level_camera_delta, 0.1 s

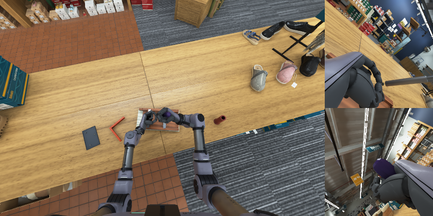R -35 582 156, -83 -19 -52, -39 -48 79, 0, tips 35 64 102, 21 39 66, 5 38 66, -11 34 62, -26 31 59. L -36 777 245, 93 16 33, 35 -9 -93, 0, tips 16 -40 107, 21 -51 109, 5 -44 65, -12 -42 58, -28 -39 53. Base. Head 0 69. Camera 1645, 0 93 36, 100 0 0

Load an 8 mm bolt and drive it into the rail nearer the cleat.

R500500500500500500500t500501499i498506493m503509492r502508492l500509487 L501497500500500500500t501497499i500502498m500500500r500501501l500500500 B500500500
